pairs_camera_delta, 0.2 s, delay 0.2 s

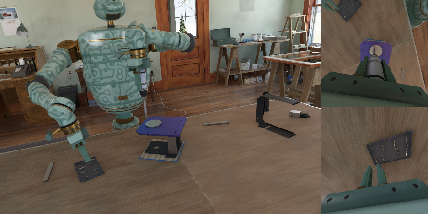R -283 194 868, 32 89 33, -39 -20 90, 15. L -77 -87 944, 9 94 34, 41 -35 84, 36. Base. Camera 537, -9 -94 -34

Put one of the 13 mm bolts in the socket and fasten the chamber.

R: position x=-19 y=+52 z=+2 rotation rx=-1.4 ry=-8.1 rz=+10.7 | L: position x=+0 y=-1 z=+0 grip=-10 | base forward=+0 left=+0 turn_left=+0.0
